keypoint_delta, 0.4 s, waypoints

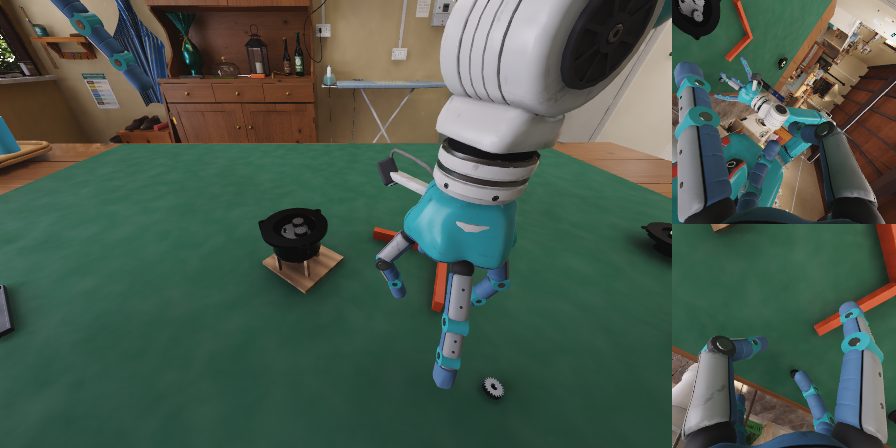R 101 206 163, -2 100 0, 98 2 -20, 45, tips 0 -32 121, 78 0 121, 0 27 121, -79 0 120. L -138 -64 242, 94 35 4, 2 -17 99, 17, tips 0 15 123, 95 0 110, 0 -15 123, -96 0 108. Base. Head -3 35. Camera 288, 0 58 82, 100 0 0

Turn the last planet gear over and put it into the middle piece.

R553527451528502490481499507t500513491i498500501m500484484r504500502 L534495506513429504518417503t500501501i501500499m500500500r500500500 E500500
